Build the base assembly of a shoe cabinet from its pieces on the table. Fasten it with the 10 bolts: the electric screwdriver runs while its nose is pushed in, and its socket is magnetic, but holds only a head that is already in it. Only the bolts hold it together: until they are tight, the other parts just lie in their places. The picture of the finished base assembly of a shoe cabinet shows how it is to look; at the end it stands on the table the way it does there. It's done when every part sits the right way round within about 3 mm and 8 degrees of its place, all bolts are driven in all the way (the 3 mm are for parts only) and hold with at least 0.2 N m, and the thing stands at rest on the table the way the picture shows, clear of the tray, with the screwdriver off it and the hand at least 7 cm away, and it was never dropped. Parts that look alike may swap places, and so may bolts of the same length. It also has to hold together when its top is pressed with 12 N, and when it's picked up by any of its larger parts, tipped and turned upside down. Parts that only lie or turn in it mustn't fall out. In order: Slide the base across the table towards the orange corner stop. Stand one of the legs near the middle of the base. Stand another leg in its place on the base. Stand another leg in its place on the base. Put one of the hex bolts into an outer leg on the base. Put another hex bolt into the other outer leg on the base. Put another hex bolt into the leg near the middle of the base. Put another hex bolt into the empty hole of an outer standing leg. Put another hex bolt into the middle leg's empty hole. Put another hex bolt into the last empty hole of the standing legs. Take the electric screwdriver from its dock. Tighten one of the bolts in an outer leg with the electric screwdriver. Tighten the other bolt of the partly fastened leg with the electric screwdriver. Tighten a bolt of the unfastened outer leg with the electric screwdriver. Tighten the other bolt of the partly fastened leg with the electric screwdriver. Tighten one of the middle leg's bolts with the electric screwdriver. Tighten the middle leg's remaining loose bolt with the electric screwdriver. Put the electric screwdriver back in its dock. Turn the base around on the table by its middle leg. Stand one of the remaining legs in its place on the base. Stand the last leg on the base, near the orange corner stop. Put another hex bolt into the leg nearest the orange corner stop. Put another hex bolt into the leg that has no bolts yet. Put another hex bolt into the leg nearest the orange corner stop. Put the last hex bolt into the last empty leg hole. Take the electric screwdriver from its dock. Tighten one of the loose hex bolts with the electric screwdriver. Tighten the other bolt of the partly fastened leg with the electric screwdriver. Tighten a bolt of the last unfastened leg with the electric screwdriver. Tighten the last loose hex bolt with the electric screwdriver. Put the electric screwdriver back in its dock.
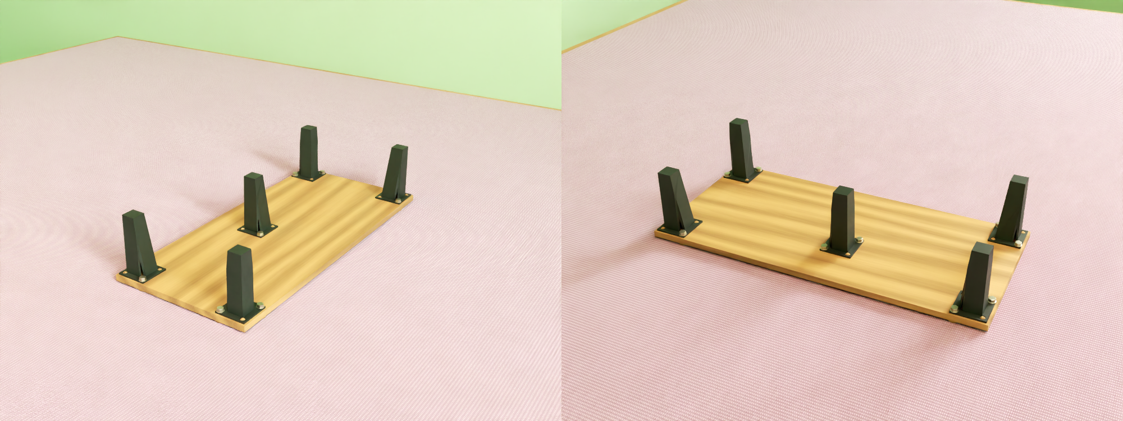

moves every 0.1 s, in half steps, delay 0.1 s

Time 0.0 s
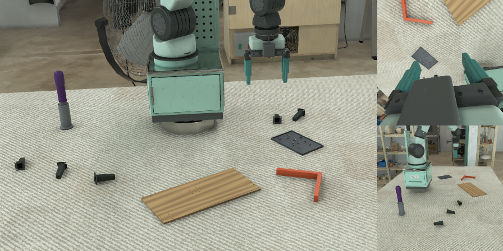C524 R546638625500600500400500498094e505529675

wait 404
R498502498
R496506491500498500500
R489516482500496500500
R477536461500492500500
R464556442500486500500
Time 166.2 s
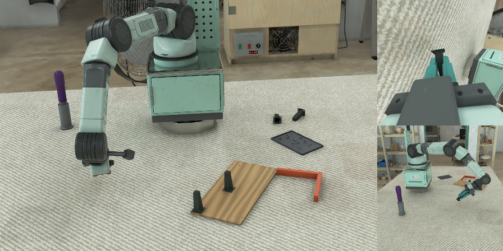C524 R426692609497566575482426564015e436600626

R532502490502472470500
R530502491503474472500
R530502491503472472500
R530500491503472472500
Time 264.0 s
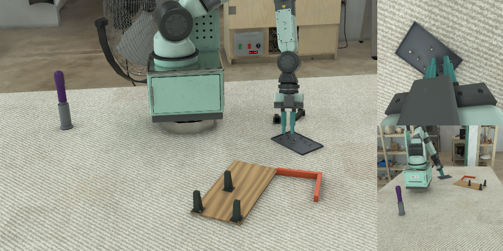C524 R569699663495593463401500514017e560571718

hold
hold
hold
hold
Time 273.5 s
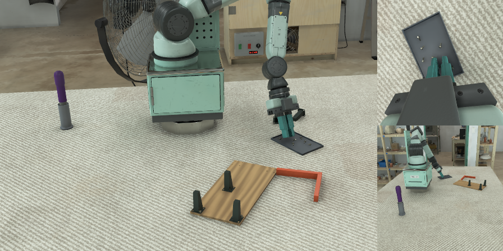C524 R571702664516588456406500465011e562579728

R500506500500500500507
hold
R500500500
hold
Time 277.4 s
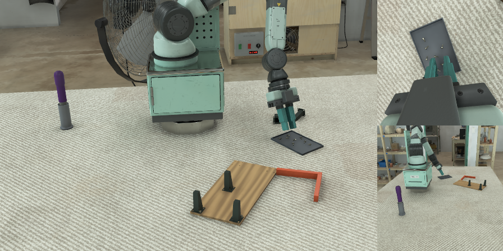C524 R571694664518589458409499459018e559571727

R500498502508464510508
R501500504508460510500
R501502504506462509497
R503502505506460509500
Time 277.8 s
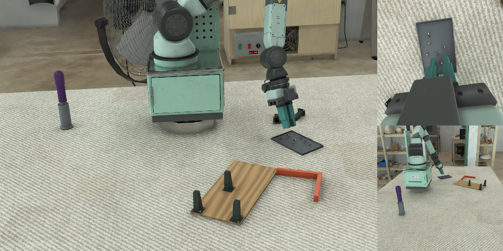C524 R571693664521592467422495437016e558565718

R502502502507460507500e498492465
R500500500505460505500
R499500504505460505500
R501500504506460503500
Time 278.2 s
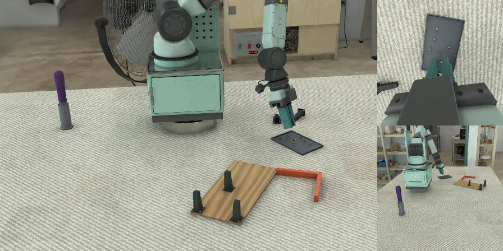C524 R571694665524594476440495420013e557564712

R502500502506460503500
R500502502506460501503
R502500502504460501500
R500500502504460499500
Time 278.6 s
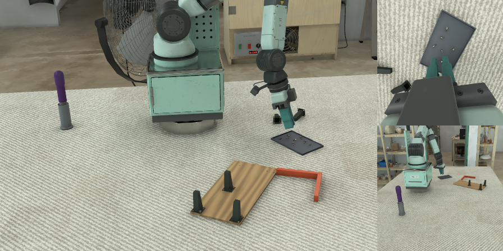C524 R571694666528595488469497405016e556562705

R502500502502460498497e501506482
R500500502503460496500
R501500504503460496500
R502500502503460494496e503508482
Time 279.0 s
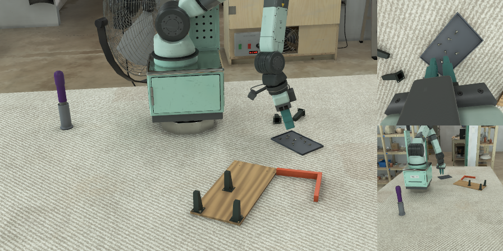C524 R572694666531595498497499400012e557563700

R501500504503460494500
R499500504501462492500
R500500502501464492500
R502506502501472494500
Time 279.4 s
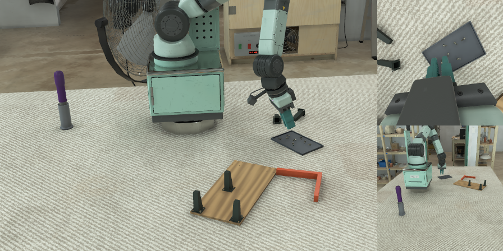C524 R572694667534594508525500403012e557565697

R502520500501482496500e514526492
R500528502500492498500
R498526500
R500516500
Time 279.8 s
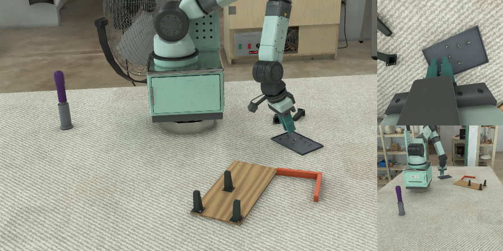C524 R572698667535593513536499407012e559569694

hold
hold
hold
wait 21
R500500500500500498500
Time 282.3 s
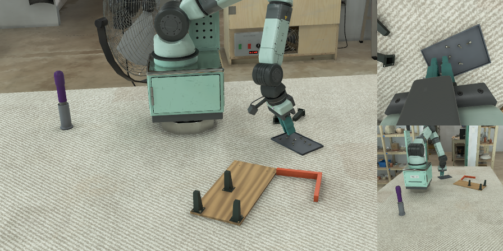C524 R572699667535593513535499406012e560571694

R498502500504500489500
R498504500510498478500
R496504499511498472500e507536452
R498504498511500472500
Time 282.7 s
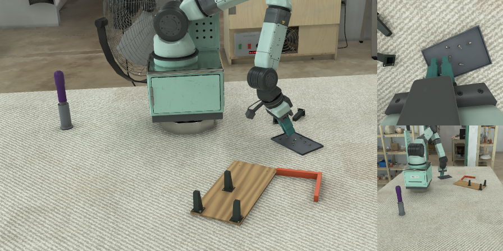C524 R572700667544588517536500407012e561573690

R498504498511500472500
R498502498511500472500
R496502499512498470500
R498502500511498472500e496550444
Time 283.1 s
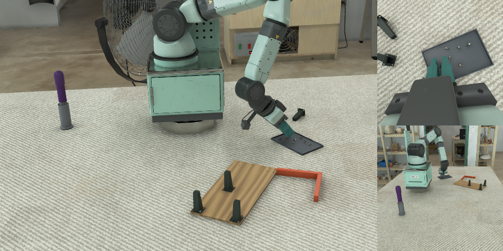C524 R571700667561576523536499407012e561581680

R498504498511500472500
R498504500511500474500
R498504498508500479500
R500506500
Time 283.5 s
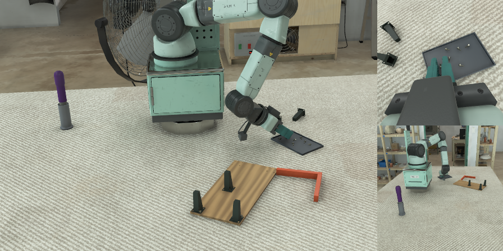C524 R571701666574561529537499407012e559591668

R500508500
R500508500
R498508500
R500500500
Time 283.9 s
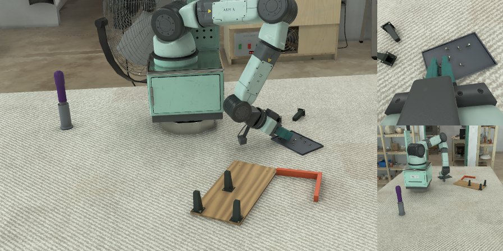C524 R571702666576559529537499407012e559594665

hold
hold
hold
hold
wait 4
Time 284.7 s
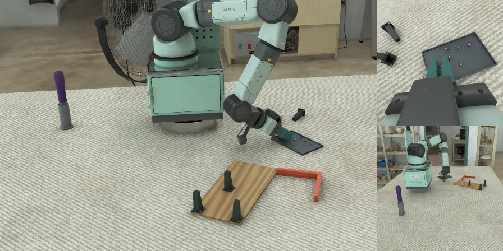C524 R571702666575559529537499407012e559594665

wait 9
R500500502
R499500504500500500497
R499500504
hold
R500500500500500500497
hold
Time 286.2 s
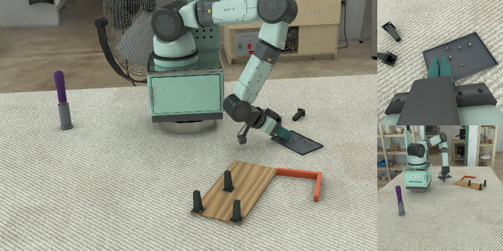C524 R571702667575559529537499407007e559594665

hold
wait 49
R500494500
R500484500
R500474500500500502500
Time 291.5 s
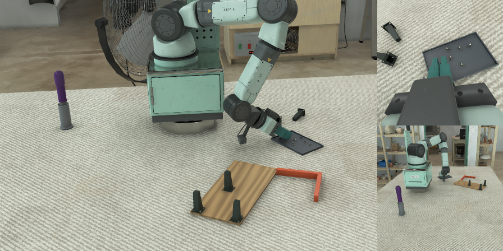C524 R571702667575559529537499407006e559594665

R498468498499502504500
R494474489496506511500
R491488474494510519500
R487498463491516527500e502458535
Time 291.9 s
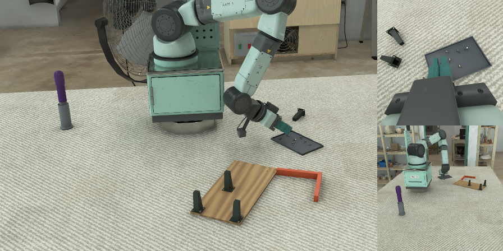C524 R570696666574562527535499406006e558587667

R486502457490518533500
R484502456487520534500
R482500454488522532500
R480500456488522532500e500466543
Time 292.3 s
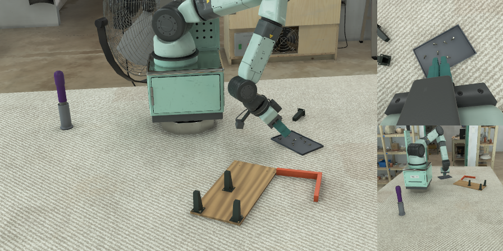C524 R567696658561578514524499403006e558578674

R480500454486524532500
R480500454486524530500
R479498451486524530500
R475498449484526530500
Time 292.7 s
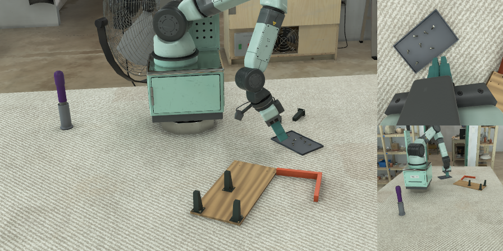C524 R563696648544590498508494400006e558572682

R475498449485526528500e501488525
R471498448485528526500
R472494446485528524500
R470494443485530524500
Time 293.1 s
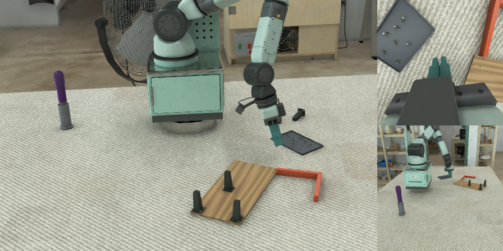C524 R558696638524596483491484402006e557569686

R468494441486532522500
R466494441486534520500
R465494436488536518500
R464492434491536515500
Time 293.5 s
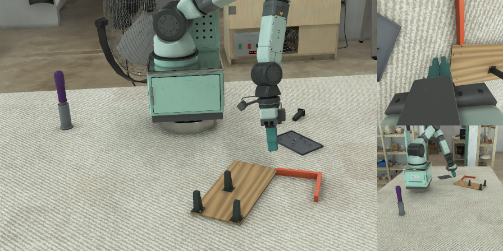C524 R551695626504595470473473408006e554566681

R464490430492538509500
R462490432495540505500
R459492435499540504500
R457492435504540501500
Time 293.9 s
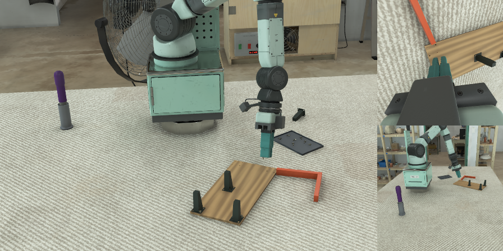C524 R544693613488594467452465420006e542562661

R459492435509540498500
R461494438511538494500
R462496442514534490500
R460496444518534489500
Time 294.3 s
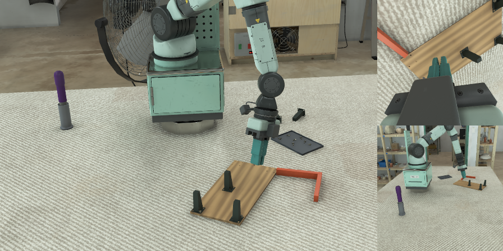C524 R535692600481595476431470434006e525563644

R461496448520534490500
R463496450522532490500
R462498452524530490500
R462498452526528491500
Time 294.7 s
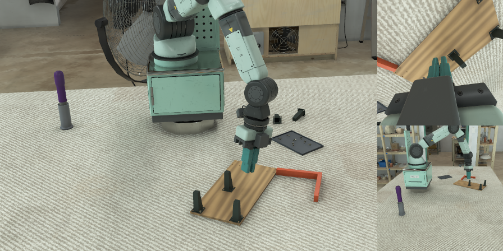C524 R528691589484599494415483450006e506568631

R463498456526528491500
R466506465524524490500
R473518481518516493500
R480536496511508496500
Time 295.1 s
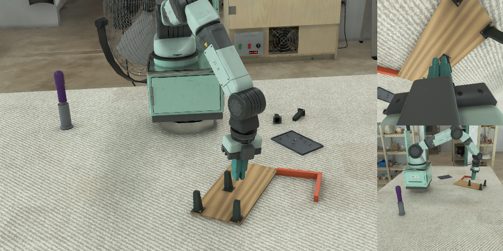C524 R520690580492599515406498465006e492578622

R486548510506504499500
R491546515
R495532513
R499516506
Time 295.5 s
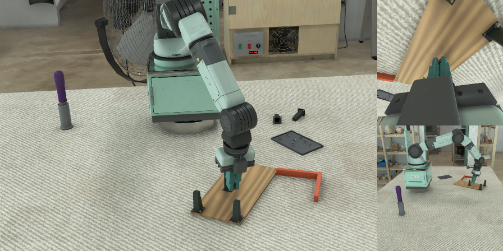C524 R517699581494598521405501469006e490585619

hold
hold
R500500500
hold
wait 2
